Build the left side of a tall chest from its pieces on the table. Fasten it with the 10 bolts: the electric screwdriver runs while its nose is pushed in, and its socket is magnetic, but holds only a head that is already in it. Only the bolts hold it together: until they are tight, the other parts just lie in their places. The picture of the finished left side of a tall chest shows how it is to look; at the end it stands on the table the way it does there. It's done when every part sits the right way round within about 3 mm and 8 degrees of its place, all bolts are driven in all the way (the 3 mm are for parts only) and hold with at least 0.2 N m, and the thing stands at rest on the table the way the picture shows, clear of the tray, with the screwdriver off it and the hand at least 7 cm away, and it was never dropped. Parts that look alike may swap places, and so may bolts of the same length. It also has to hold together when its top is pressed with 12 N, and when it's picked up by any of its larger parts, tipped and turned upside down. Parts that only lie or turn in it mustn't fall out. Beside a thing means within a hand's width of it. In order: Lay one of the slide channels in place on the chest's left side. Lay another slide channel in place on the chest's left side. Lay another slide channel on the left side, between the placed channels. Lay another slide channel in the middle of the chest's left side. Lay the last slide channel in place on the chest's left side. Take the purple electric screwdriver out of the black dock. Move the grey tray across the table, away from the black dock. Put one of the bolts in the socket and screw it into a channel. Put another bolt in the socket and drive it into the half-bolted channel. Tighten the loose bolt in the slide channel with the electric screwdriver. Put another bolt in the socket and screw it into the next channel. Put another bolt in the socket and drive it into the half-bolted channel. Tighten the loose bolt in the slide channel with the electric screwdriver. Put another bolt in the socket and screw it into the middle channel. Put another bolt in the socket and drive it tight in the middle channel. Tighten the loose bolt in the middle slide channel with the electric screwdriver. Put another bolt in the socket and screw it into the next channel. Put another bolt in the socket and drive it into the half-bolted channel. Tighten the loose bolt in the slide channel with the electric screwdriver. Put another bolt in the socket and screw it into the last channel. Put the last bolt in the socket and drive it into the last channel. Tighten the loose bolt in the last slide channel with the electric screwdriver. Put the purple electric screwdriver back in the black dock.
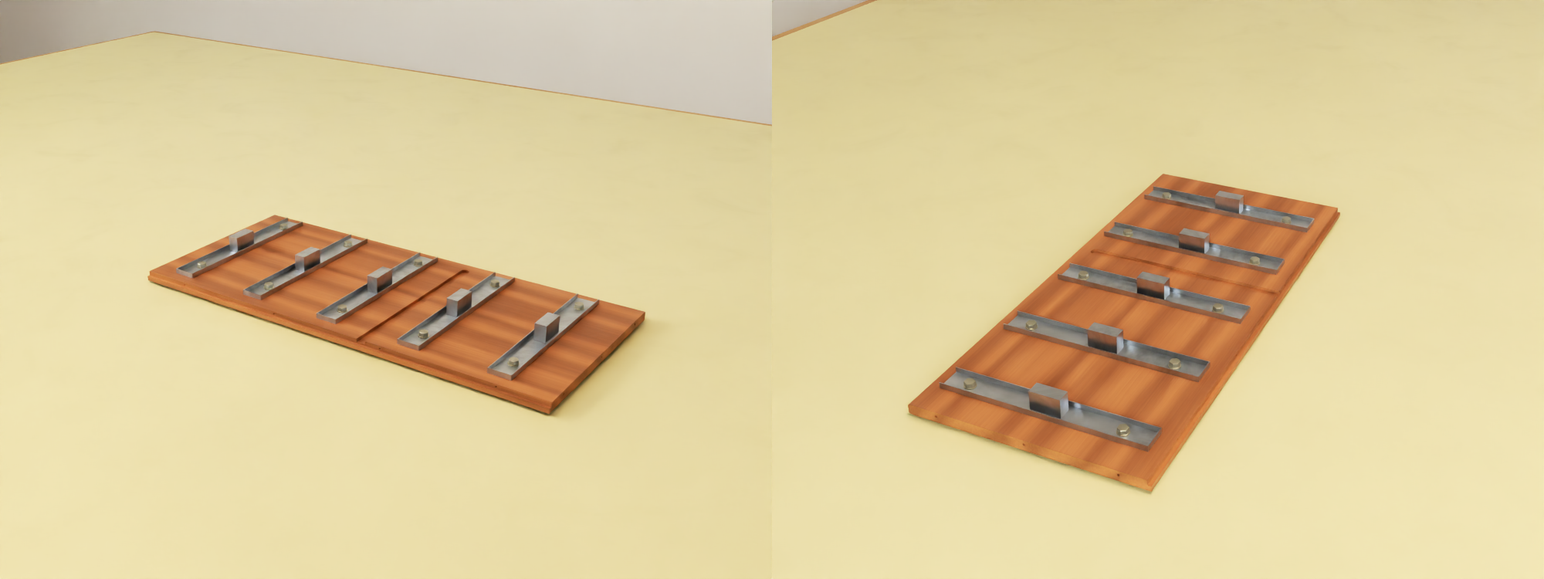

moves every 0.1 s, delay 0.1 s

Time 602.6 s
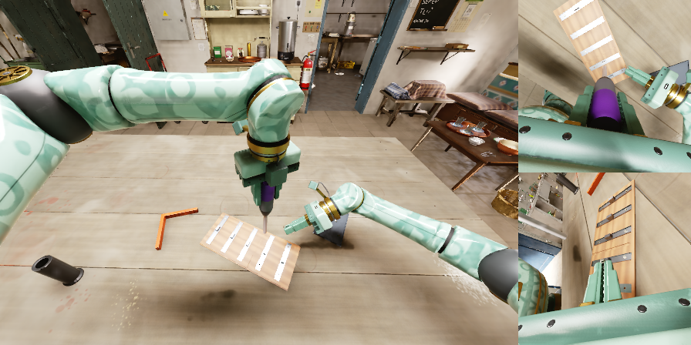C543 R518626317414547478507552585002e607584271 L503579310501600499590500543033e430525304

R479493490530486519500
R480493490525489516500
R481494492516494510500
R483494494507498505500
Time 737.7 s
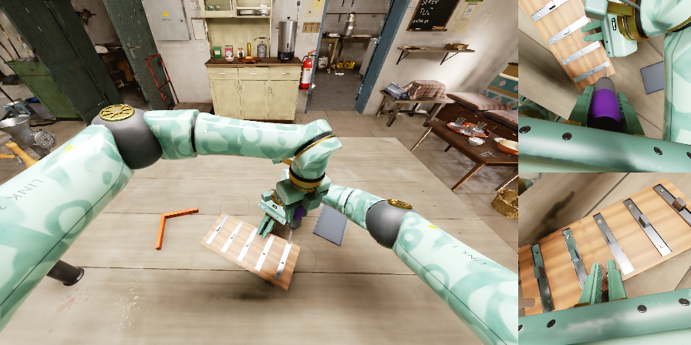C543 R500642321454571447425500566010e565579295 L522600312501600499590500543034e450537305

R507480497501501498500 L492482498500498500500
R516474497501503495503e531492500 L484481497500495500500
R528474495501505492500 L471485495500491500500
R538476493502507490503 L461490494500487500500
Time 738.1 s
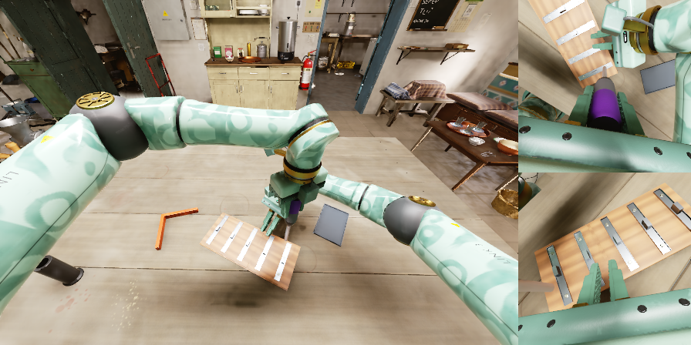C543 R505634320456575450427503568013e573576295 L518593311501600499588499548034e446533305

R542475492503508489500 L455493493500485501500
R544475491502509489503 L452494493499484501500
R545476492502509488500 L450494493499484500500
R545477492503509488503 L449493492500484500500e450502490
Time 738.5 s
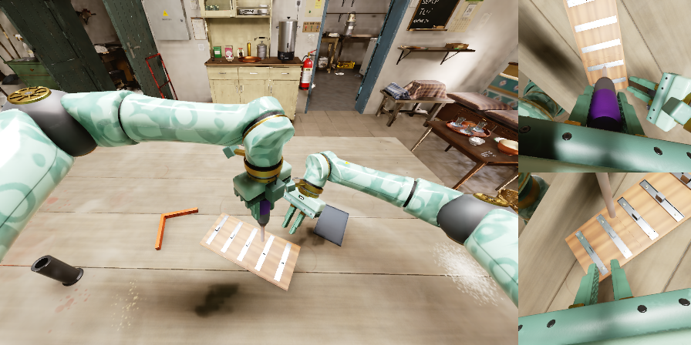C543 R523624317463583458437511577019e593569291 L498590309501600499575499566034e428531305

R545476491503509489500 L450493492500484501500
R546475490503509489500 L451493492499483501500
R544474491503510489500 L451493493499483501500
R542475491504510490506 L450493493500484501500
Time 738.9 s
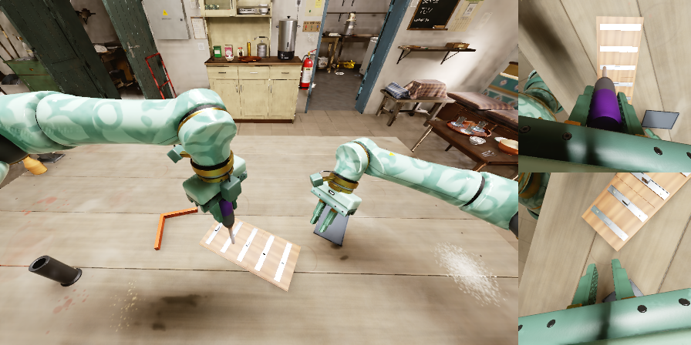C544 R542612313472591468451515586022e610559283 L477586305501600500557499582034e407530298

R542475490504510490500 L450494493500484501500
R544475490504510490500 L450494493499484501500
R545475491504511490500 L450493493499484500500
R545474492505511491505 L451493493500484500500
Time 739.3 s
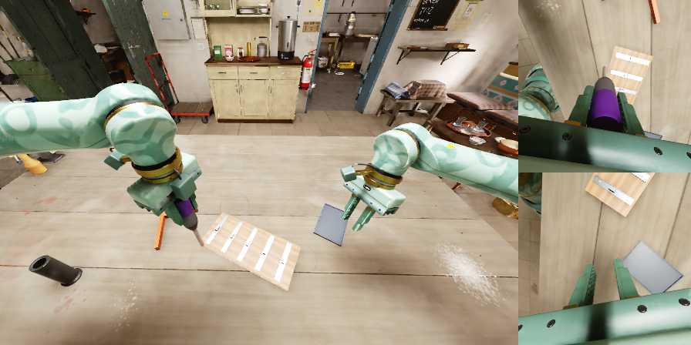C543 R560602309481596478467515593028e622550272 L456584303501600500537500593034e388531286

R545474493505510491500 L450493492500484501500
R545475492505510491503 L450494492499484501500
R544475491506511492500 L451494493499484501500
R543475491506511492503 L451493493500484501500
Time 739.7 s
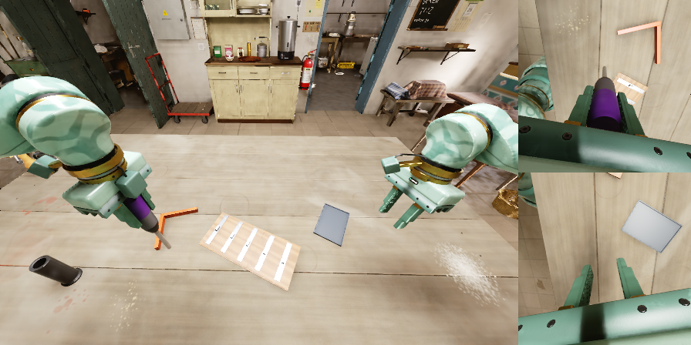C543 R579591306491599489484510598036e630543258 L435582300502600500514500599034e372532268

R543476492506511492500 L450493492500484501500
R539479493505510493500 L449494491500483500500
R529484495504507495500 L448493493500483500500
R519489496502504497500 L448493494500484501500e491508461
